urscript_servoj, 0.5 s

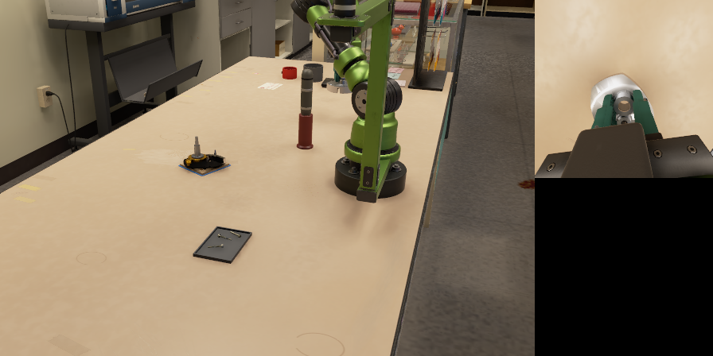R joints 30 52 -68 81 28 84 -60, 183 -485 136, 4 -14 -99, -90 -43 3, 27. Camera -181 1260 576, 30 -86 -41, -94 -33 0
servoj([0.5242, 0.9158, -1.1871, 1.4215, 0.4935, 1.4686, -1.0517])
rq_move(183)

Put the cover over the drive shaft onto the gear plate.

servoj([0.2139, 0.7730, -1.2158, 1.5926, 0.3973, 1.4439, -1.1244])
rq_move(205)
